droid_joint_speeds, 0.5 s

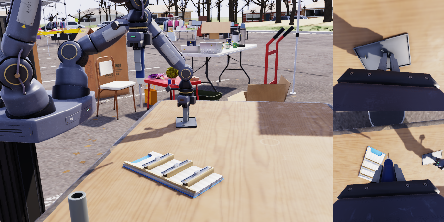R joints -43 33 -13 90 -10 69 36, 431 -8 1079, -1 0 -100, 0 100 0, 31. L joints 11 59 -15 78 -11 39 -20, 534 350 777, -1 0 -100, 17 99 0, 9. Torso joints 552. Base. Camera 775 -1106 1231, -22 94 -27, 98 22 -4

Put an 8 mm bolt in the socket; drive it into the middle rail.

[0.00, 0.00, 0.00, 0.00, 0.00, 0.00, 0.00, 1.00, 0.00, 0.01, 0.00, 0.00, 0.00, -0.02, 0.00, 0.91, 0.000, 0.000, 0.000, 0.000]
